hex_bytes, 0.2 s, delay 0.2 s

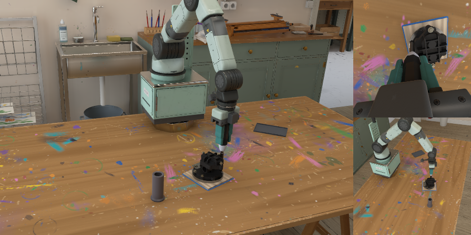R 191 627 1291, 0 100 0, -76 0 -65, 30. Camera 775, 1 39 92, 100 -4 0

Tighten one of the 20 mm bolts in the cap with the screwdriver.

8057FB74D800800800FFF
